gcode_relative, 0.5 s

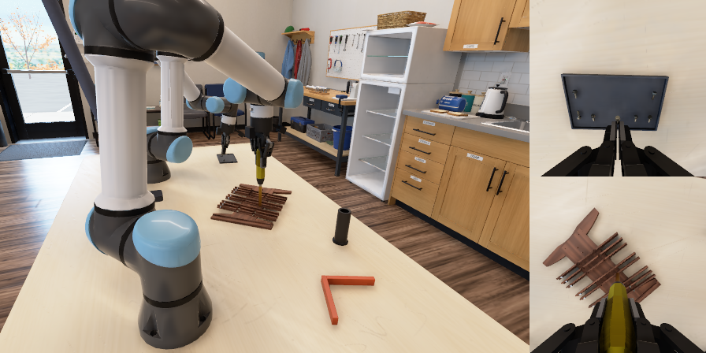R 407 -19 193, 1 -2 -100, 14 -99 2, 29. L 431 577 53, -17 2 -98, -11 -99 0, 2. Camera 39 -926 521, 36 85 -37, 92 -38 3

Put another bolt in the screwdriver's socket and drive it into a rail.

T1 G91 G1 X0.0 Y0.0 Z0.0 A0.0 B0.0 C0.0 S18.8
T2 G91 G1 X-2.9 Y-83.1 Z27.5 A-11.1 B1.8 C-17.7 S1.1
